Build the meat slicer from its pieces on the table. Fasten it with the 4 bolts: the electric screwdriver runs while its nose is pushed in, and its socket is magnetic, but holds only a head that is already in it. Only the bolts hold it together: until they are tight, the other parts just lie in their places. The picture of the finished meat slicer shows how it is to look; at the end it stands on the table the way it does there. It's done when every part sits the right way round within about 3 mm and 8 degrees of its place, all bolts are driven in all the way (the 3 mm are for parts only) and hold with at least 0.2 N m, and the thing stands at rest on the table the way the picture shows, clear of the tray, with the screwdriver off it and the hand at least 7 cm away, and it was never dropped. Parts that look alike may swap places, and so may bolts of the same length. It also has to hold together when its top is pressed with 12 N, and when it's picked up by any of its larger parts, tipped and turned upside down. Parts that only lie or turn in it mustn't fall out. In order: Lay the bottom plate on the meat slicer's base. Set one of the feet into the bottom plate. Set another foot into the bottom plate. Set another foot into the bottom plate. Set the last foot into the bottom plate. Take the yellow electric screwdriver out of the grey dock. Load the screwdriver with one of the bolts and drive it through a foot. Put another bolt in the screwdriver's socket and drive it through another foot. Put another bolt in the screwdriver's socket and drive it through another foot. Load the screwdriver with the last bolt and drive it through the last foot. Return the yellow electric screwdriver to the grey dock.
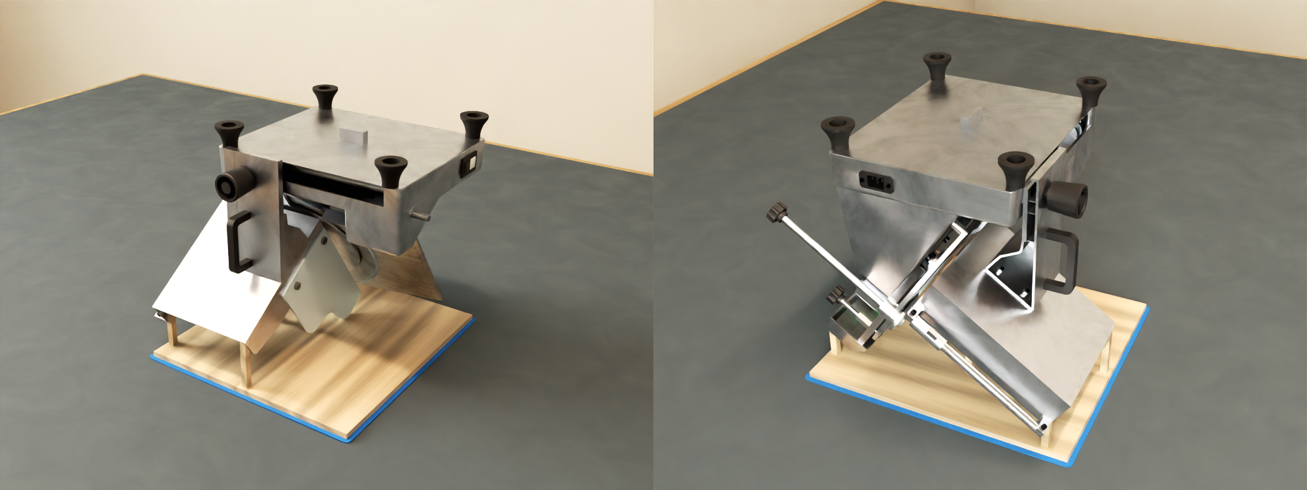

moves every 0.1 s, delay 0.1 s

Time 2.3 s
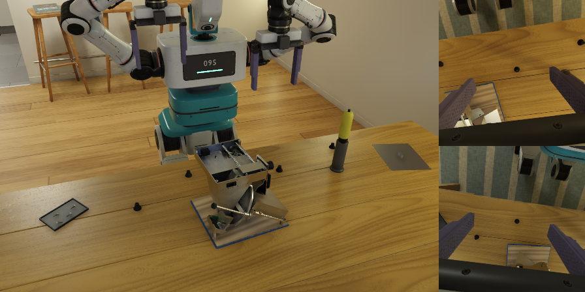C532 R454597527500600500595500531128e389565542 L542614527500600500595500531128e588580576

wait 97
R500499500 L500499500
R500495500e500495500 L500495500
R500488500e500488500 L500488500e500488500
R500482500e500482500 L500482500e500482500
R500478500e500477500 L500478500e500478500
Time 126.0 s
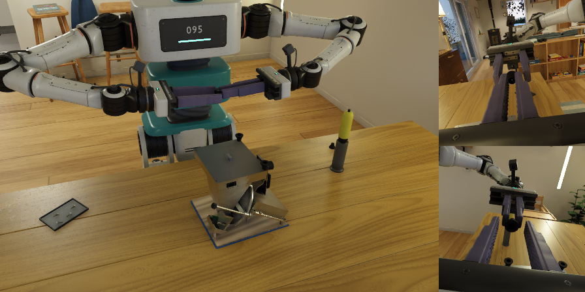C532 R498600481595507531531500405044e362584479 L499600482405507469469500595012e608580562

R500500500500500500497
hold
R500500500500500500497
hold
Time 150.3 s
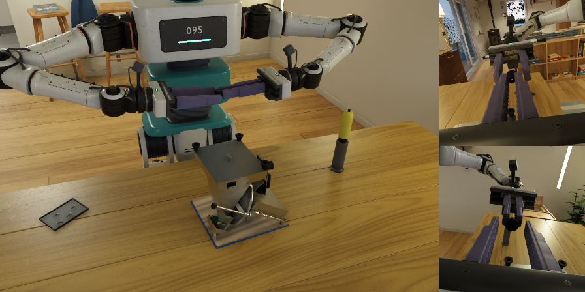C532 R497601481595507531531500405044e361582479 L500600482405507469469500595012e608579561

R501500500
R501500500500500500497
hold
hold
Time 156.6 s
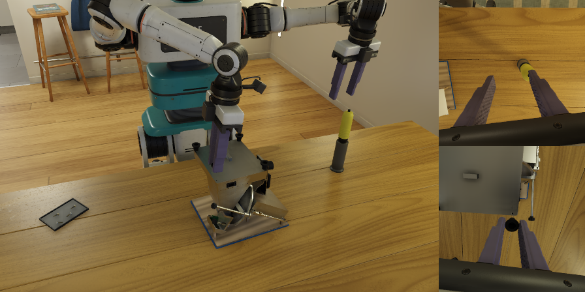C532 R496628435488599496531500405023e439541468 L594616512495599510591500542058e608567574

L522513504492509496500
L512509502496505498500
R500501500 L505506500
L502504499
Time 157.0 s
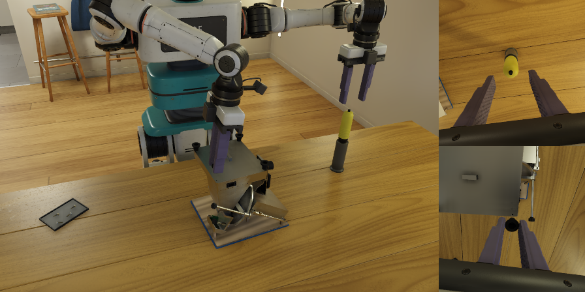C532 R496629435487599496531500405023e439541468 L602621513500600500595500531058e607572586

hold
hold
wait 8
R500502500
R500504500
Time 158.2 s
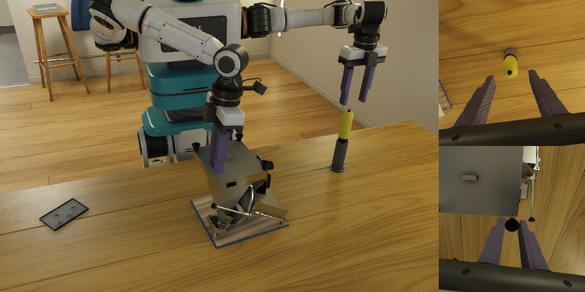C532 R496629435487599496531500405023e439541468 L602621513500600500595500531058e607572585

R500507500
R500508499
R500509499
R500509499
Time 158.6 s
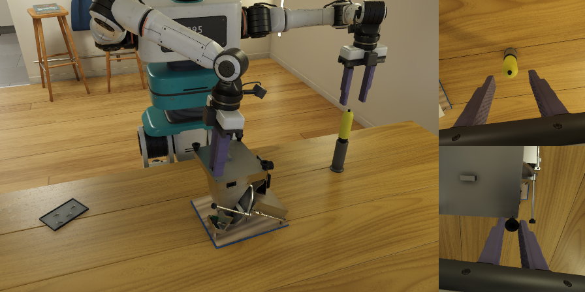C532 R496632435487599496531500405023e439543468 L602621513500600500595500531058e607572585

R500508500
R500506501
R501504501
hold
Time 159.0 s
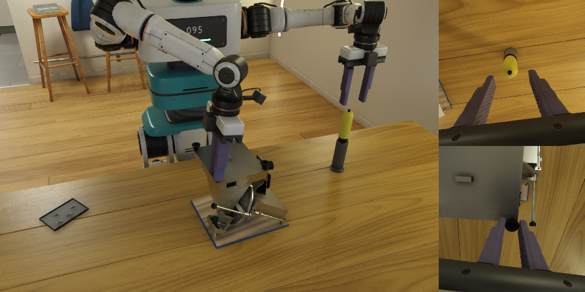C532 R496635435487599496531500405023e440544467 L602621513500600500595500531058e607572585

hold
R500500500
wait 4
R500500500501500500513
hold
R500500500500500500500
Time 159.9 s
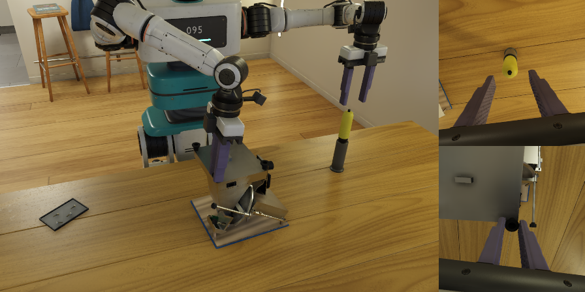C532 R496635435487599496531500405023e440545467 L602621513500600500595500531058e607572585

hold
hold
hold
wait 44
R500498500
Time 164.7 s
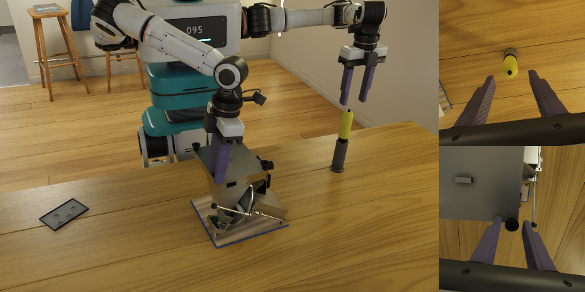C532 R496635435487599496531500405036e440545467 L602621513500600500595500531058e607572585

R500496500
R499492500
R497488500500500500540
R492485502500500500540
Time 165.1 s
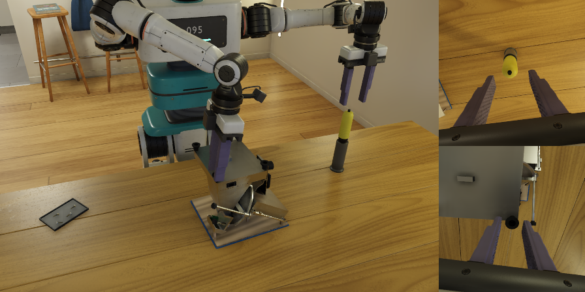C532 R496634435488599496531500405036e439544467 L602621513500600500595500531058e607572585

R485484503500500499540
R475485504500500499540
R467489505501500499540
R459495507
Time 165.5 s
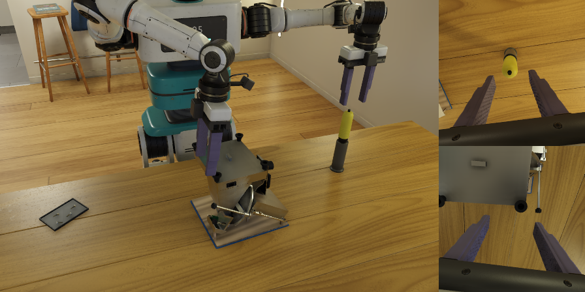C532 R488626437489599496531499405076e431538468 L602621513500600500595500531058e606572586

R454502509501500499500e452495498
R452507509
R451510510501500499500e448506500
R452512510501500499500e446515500
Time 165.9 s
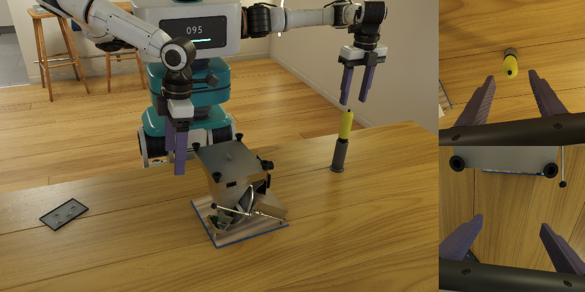C532 R471627440491599496531499405100e411535468 L602621513500600500595500531058e607572586

R453514509501500499500e446523501
R453516507
R454518506501500499500e452526509
R455518507 L500501500
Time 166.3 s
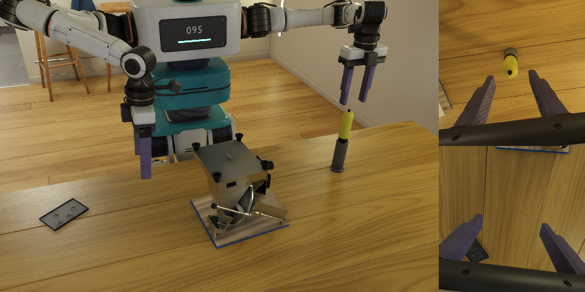C532 R448634444493600497531499405100e387542469 L602621513500600500595500531058e607572586

R455519508501501499500e454531517
R456519508501500499500 L500501500
R456521508501500499500e459532524 L499503500
R457522508 L499508500
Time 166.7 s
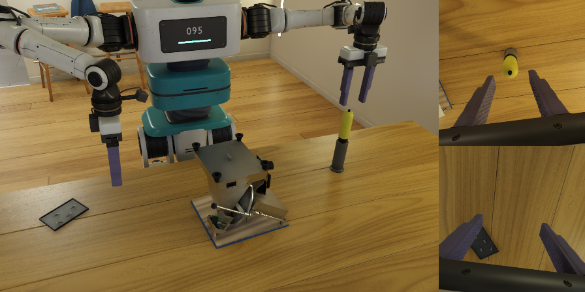C532 R428642448496600498531499405100e366555477 L602622513500600500595500531058e607572585

R456522509501500500500 L498513500
R457522508501500499500e469527534 L498520501
R457523507 L498525501
R457525506501501499500 L499530501
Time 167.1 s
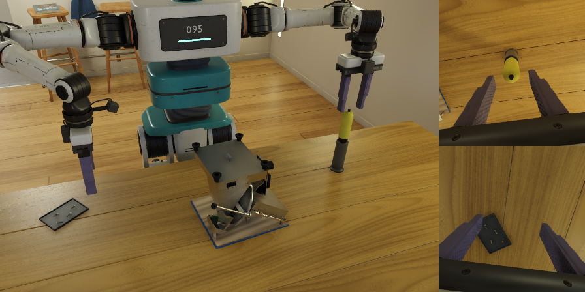C532 R409652451498600499531500405100e351567491 L601629513500600501595500531058e606572586

R459526506 L500534501499500500500
R463526505500500499500 L501535501
R468525505 L500533501
R474522504500500500500 L500527501
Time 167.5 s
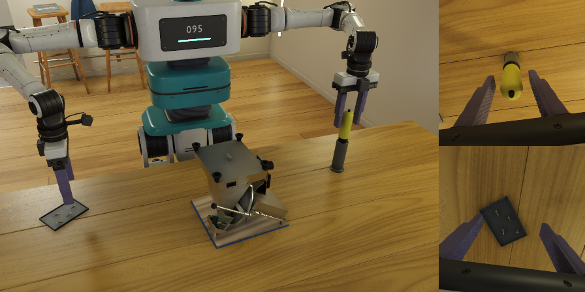C532 R394662454500600500531500405100e343574505 L601642513500600500595500531058e606573588

R481518503 L500520500
R489512502500500500500 L500513499
R495507501 L500507500
R498503501 L500503500
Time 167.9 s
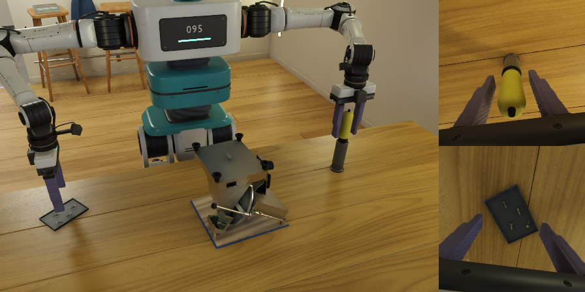C532 R385670455500600500531500405100e341576510 L601651514500600500595500531058e606574588

R499501500
L500501499
R500500500 L500500499500500500460
L500500500500500500460
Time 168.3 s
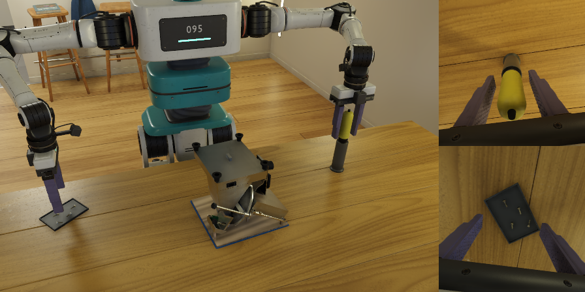C532 R385671455500600500531500405100e341576511 L601652513500600500595500531058e606574588

L500500500500500500460
hold
L500500500500500500460
L500500500500500500490
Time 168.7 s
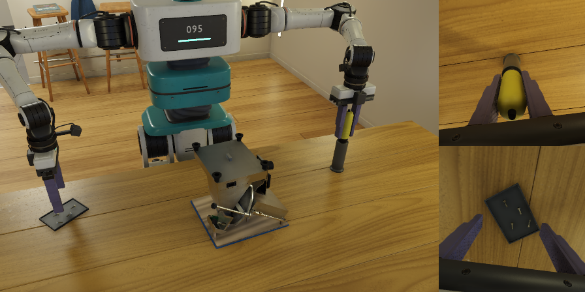C532 R385671455500600500531500405100e341576511 L601652513500600500595500531034e606574588

L500500500500500500490
L500500500500500500490
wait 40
R500501500500500500460
R501502501500497500460 L500497500
R502503503500493500460 L500494500
R503506505500487500500 L500486500
R503509506500480500500 L500478500
